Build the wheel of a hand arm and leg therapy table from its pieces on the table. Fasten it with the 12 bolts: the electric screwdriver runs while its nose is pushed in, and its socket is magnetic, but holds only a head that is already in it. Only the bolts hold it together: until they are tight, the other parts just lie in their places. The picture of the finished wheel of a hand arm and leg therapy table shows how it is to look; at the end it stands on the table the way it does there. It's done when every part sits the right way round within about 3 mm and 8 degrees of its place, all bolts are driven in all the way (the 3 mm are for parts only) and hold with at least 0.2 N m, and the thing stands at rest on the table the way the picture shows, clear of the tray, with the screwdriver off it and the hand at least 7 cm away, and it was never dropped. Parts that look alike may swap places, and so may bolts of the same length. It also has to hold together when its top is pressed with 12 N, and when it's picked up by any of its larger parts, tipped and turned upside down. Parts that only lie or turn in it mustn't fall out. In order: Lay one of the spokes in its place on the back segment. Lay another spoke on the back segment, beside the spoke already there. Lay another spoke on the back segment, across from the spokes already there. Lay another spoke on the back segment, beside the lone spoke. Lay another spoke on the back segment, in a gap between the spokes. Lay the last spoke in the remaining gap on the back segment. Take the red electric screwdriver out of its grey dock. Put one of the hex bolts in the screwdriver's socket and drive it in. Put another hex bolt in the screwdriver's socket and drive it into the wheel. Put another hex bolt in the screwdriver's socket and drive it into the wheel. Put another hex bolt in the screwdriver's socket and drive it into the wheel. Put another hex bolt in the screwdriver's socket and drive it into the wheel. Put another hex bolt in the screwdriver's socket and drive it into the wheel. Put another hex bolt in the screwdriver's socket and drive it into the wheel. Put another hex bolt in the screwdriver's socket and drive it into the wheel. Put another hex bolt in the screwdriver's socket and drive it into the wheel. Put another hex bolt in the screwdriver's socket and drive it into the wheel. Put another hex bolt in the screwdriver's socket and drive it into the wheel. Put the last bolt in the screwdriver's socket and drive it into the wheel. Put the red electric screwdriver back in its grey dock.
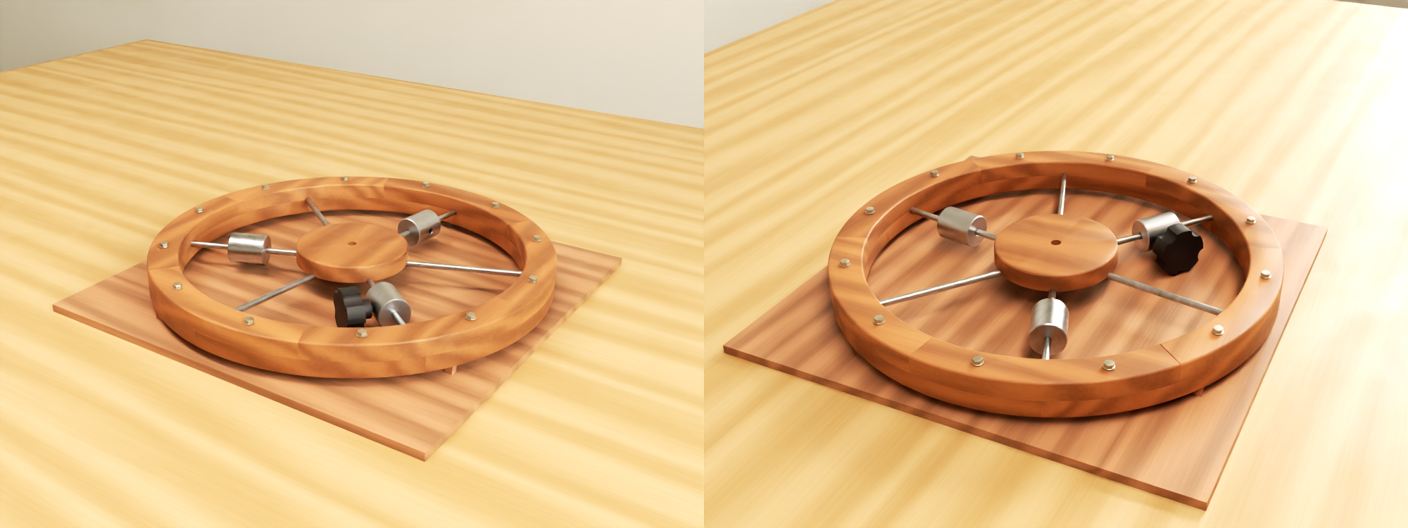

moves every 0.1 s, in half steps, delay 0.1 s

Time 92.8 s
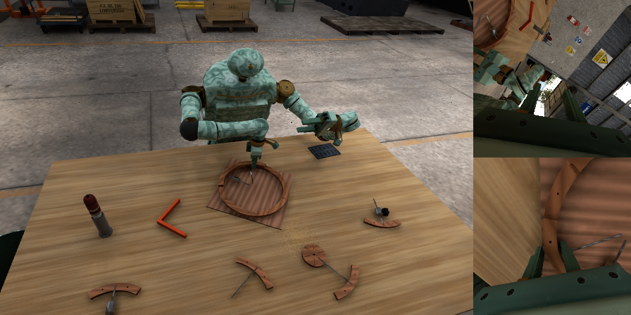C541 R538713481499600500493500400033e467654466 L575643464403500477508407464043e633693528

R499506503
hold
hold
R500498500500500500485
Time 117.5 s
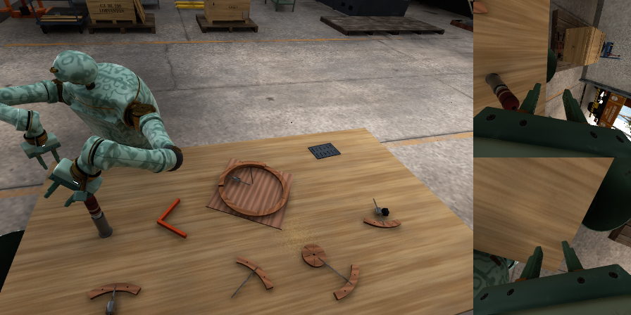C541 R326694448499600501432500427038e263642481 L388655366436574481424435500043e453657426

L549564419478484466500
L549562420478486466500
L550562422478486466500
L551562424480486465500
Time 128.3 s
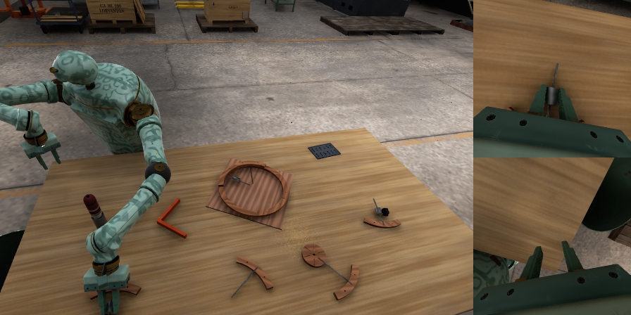C541 R326694448500600501432501426038e262642481 L423717321507581442401500489023e442674422

R488484497500488487500 L497462508500502500500
R483478497502484479500 L493448510500504500500
R479474497502480475500 L485438516502510499500
R478470495503478472500 L477430522501518497500
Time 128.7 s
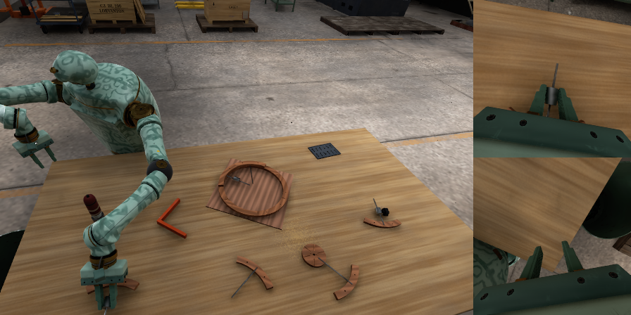C541 R323691447512599503440509420038e258643484 L422709322506581442400500491023e443671422

R480468494502476471500 L467426533501528497500
R479466492501476469504 L460422542501536497500
R477468493501478469500 L454422548502540495500
R475468494499478470500 L451422551502542495500
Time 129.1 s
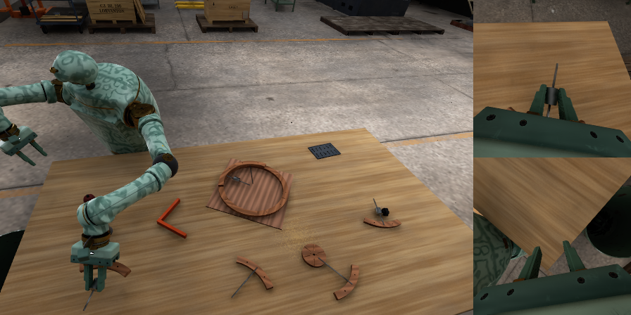C541 R318683445535593509461523411042e249648491 L413691331493581442402504517023e450664424

R476466496498480470500 L451424551502542495500
R476464496495480469500 L452422553502544495500
R475466494495480469500 L450424554503544497500
R475466494495480469500 L446426555503542497500
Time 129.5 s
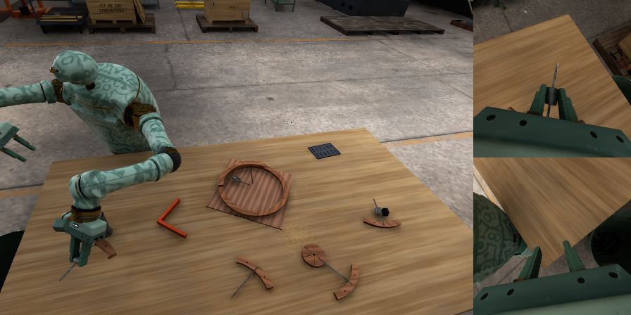C541 R312676443554583513482527405042e245651494 L402675342479582447412507547023e452657426

R475464494492480468500 L445424558500544496500
R476464496492482468500 L446424560500544496500
R480466494491484467500 L444428561497546497500
R479466492490484467500 L440432562493548499500
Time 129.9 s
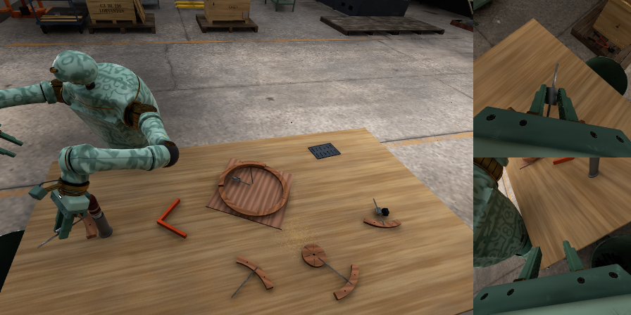C541 R307668441571568517501523403042e243654496 L391659354466583456432511572023e450651425

R477466493490486467500 L438436566487550501500
R477464493488486468500 L437440570486552502500
R475462494487486466500 L438442576484554503500
R475462494487488466500 L440442576482554504500
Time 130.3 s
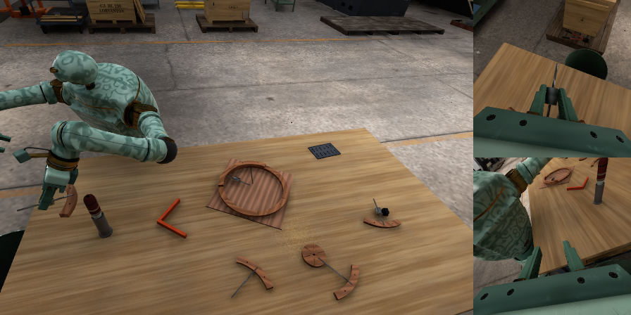C541 R302661440582553520515514402042e243656496 L379648367452579462459518589023e449648425

R474462492487490466500 L437442575482554504500
R475462494487492466500 L435444574485554505500
R473464495485492467500 L433450575481554506500
R473462493485492467500 L434458576477552508500
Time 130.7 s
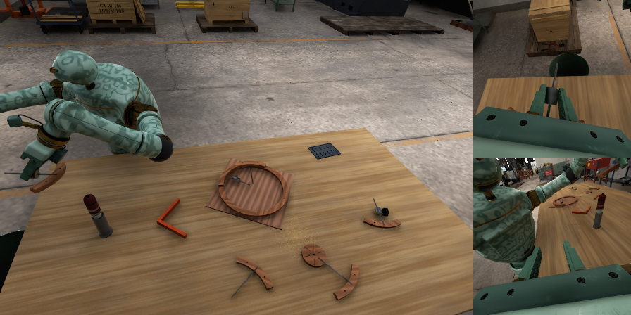C541 R295652437593530522524496403042e244659494 L363635384435572476501532595023e445644424

R477464493486494469500 L432470577473550512500
R478466495488494473500 L426478580469552514500
R481474498491496480500 L424484583466550518500
R488484499494498487500 L426486584465550520500e468532484
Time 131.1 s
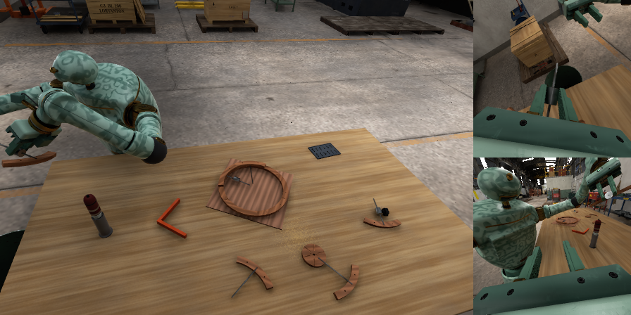C541 R290645436596513524526483405042e247659491 L347630401422561487530554579023e440647421

R496492500497498493500 L430488587465550520500
L433490585465548520500
L433498583463546521500
L433504579462544524500
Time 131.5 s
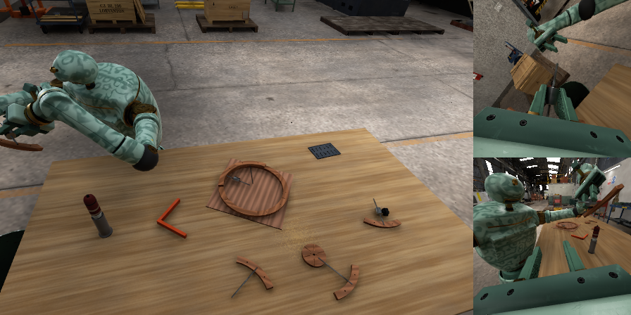C541 R290645436596510525526480406042e247659491 L334629417413549501543574552023e434651419

L432516577461538526500
L434526576461534531500
L435532574461530531500
L437538570461528531500
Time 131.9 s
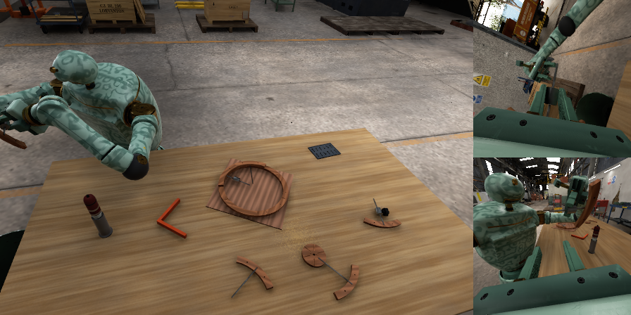C541 R290645436596510525526480406042e247659491 L319633433407534514536592516023e425660416

L434542572462528533500
L434542572462528533500
L440538567465526529500
L450532560468522526500
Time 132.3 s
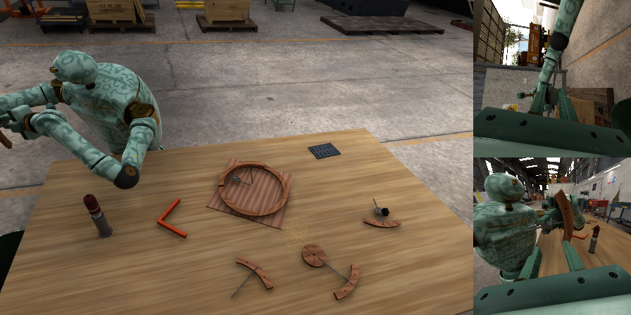C541 R290645436596510525526480406042e247659491 L305642448405518526513598482023e414673416

L463524545476516520500
R501498502 L477516530486512513500
L490508516492506506500
hold
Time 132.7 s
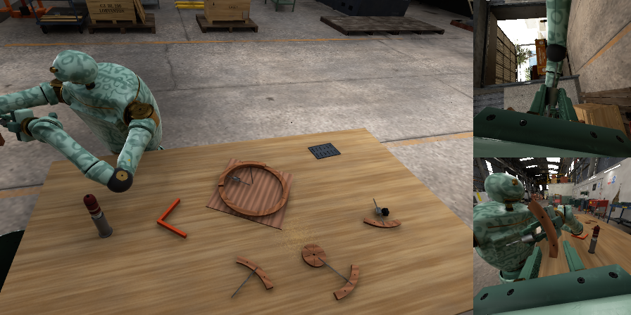C541 R290645436596510525526480406042e247659491 L297647456407510535498594466023e406680418

L501498502
hold
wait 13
B499501502
B495507511
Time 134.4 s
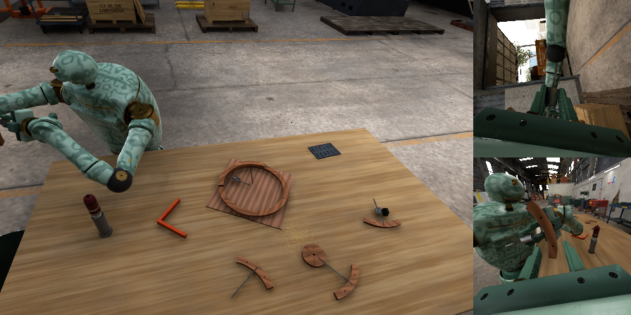C541 R290645436596510525526480406042e248659491 L297647456407511535498594466023e407680418

B489515525
B482524539
R510496502500500500500 B475531551
R505496502 B470536560
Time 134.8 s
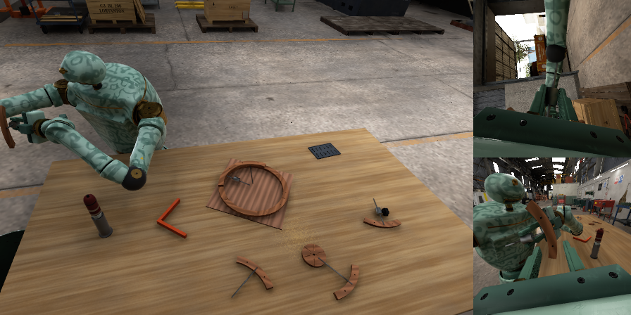C541 R310645430594510533535480408042e267659480 L316647452404511526501594466023e433680426

B467540568
B466542571
B465543572
B466541569
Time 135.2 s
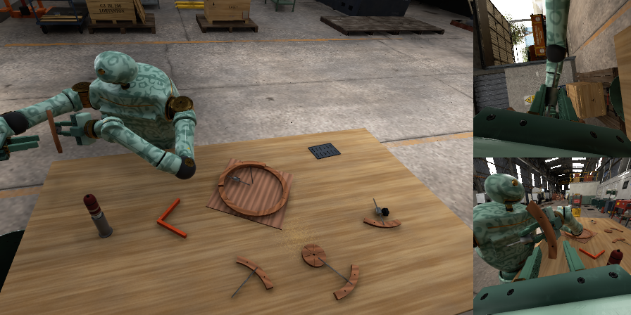C541 R358645426585510552553481417042e307659466 L360647448401510506508594467023e481680447

B469538564
B474532554
B479526543
R494500501 B486518529
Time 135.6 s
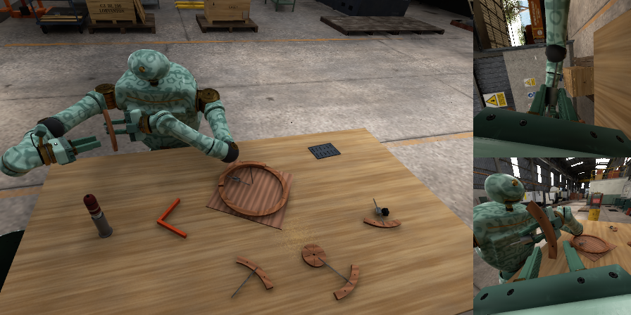C541 R401644431574510566567481428042e340659461 L398647453401510488513594469023e514680472

B493509515
B499506509
B504512516
B507522529
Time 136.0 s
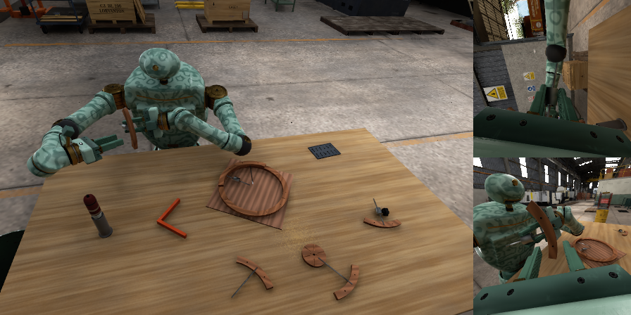C541 R411645433571510570570480432042e350659458 L407647455402511483516594470023e524680477

B508532543
B510541555
B511547563
B512551569
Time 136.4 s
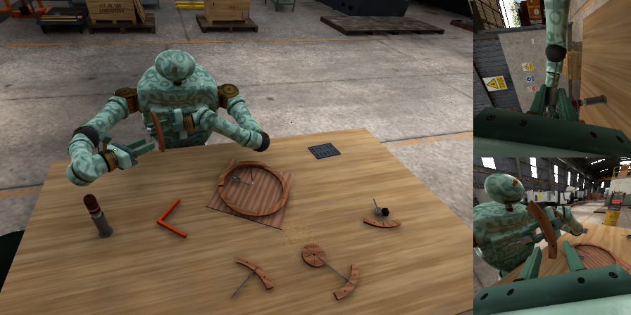C541 R442645430562510578578480440042e375659449 L436647452405511472519594472023e546680487

B512554572
B512554572
B512551569
B510545562
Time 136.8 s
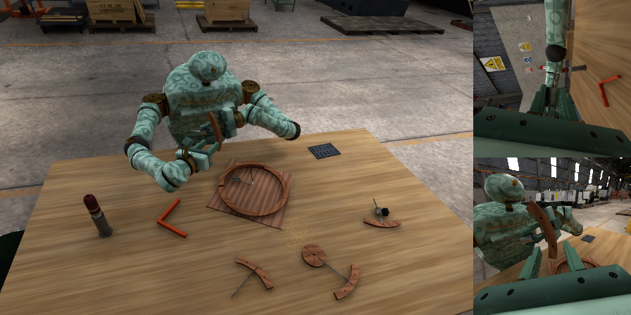C541 R504645437542510590590481461042e439659438 L492647456414510450525594477023e594680519

B509539553
B508530540
B505519526
B502509512
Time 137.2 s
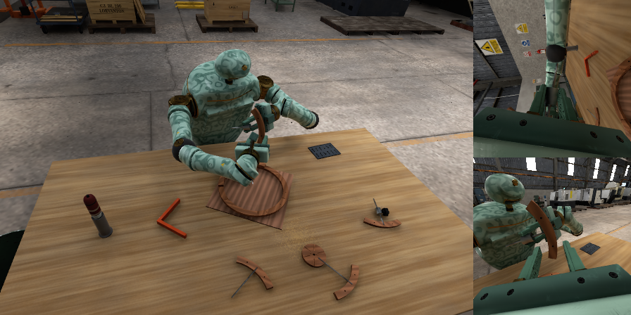C541 R537644447529510595594481473042e467659439 L523647464422510439528594480023e612680537

hold
hold
hold
hold
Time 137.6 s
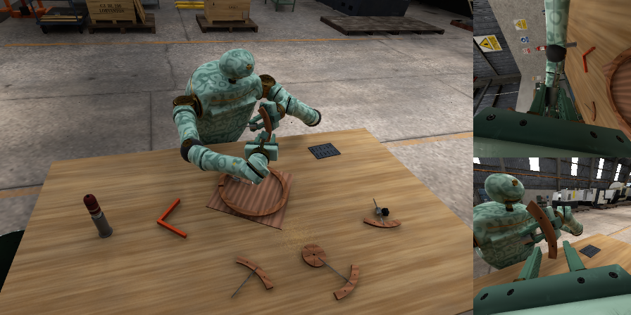C541 R541644448527510596595480475042e472659440 L527647466423511437528594481023e615680540

hold
hold
hold
hold
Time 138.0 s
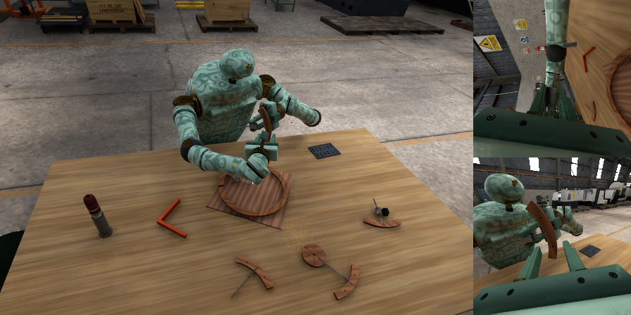C541 R541645448527510596595480475042e472659440 L527647465423510437528594481023e615680540

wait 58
R501500506
R505500522
R508502536500502500500
R510504546
